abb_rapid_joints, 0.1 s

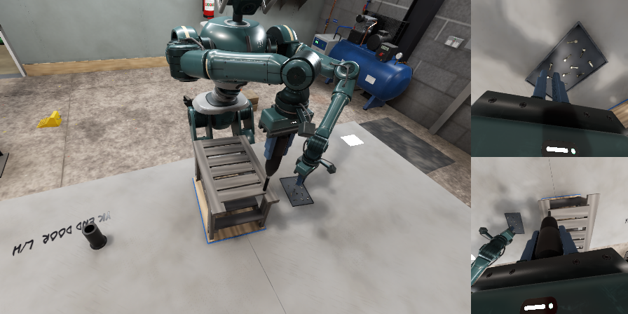R joints 107 14 -91 49 -80 103 -144, 591 -133 366, 0 0 -100, 0 -100 0, 37. L joints 91 23 -126 82 -82 55 75, 497 139 33, 1 0 -100, 32 -95 0, 12. Torso joints 401. Base. Camera 914 -435 735, -63 36 -69, 41 90 10
T_ROB_R: MoveAbsJ [106.7,14.4,-91.0,49.0,-79.9,103.0,-144.4], vmax, fine, tool0;
T_ROB_R: g_MoveTo 36.8;
T_ROB_L: MoveAbsJ [91.3,22.8,-126.2,81.6,-82.5,54.8,74.7], vmax, fine, tool0;
T_ROB_L: g_MoveTo 12.1;
Set_torso [401.4];
Set_base [0.0,0.0,0.0];

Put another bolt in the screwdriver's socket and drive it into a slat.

T_ROB_R: MoveAbsJ [106.2,14.6,-91.1,49.4,-80.1,102.5,-144.3], vmax, fine, tool0;
T_ROB_R: g_MoveTo 0.5;
T_ROB_L: MoveAbsJ [91.2,22.7,-126.1,81.4,-82.4,54.9,74.5], vmax, fine, tool0;
Set_base [0.0,-0.1,0.0];
